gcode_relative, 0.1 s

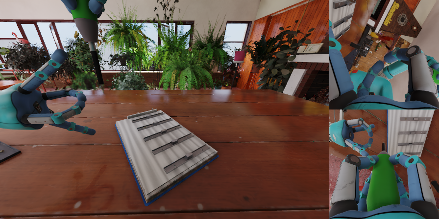R 423 -11 322, 1 0 -100, -62 -78 -1, 27, tips 0 -21 122, 20 0 122, 0 19 122, -21 0 122. L 430 29 163, -1 -100 -1, 97 -1 25, 6, tips 0 10 111, 96 0 109, 0 -9 111, -91 0 113. Base. Head -24 25. Camera 162 -37 246, 83 -36 -42, -40 -92 0

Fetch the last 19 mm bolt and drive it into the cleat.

T1 G91 G1 X6.3 Y-3.0 Z-3.7 A-0.1 B-0.2 C-0.2 S12.2
T2 G91 G1 X8.6 Y19.6 Z-7.4 A6.4 B-0.7 C-0.1 S10.5
